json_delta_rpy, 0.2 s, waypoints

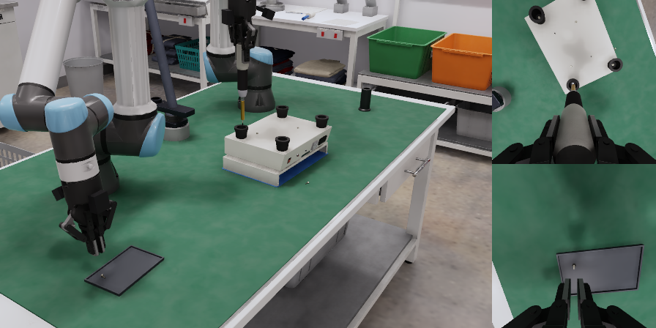R 391 -690 86, 14 -1 -99, 4 100 0, 8. L 335 -79 351, 1 0 -100, 88 -47 1, 34. Camera 1165 -1284 704, -51 75 -43, 83 56 1

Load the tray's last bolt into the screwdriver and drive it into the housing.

{"right": {"position": {"x": 0.8, "y": 0.6, "z": -1.0}, "grip": 0.11}, "left": {"grip": 0.29}}
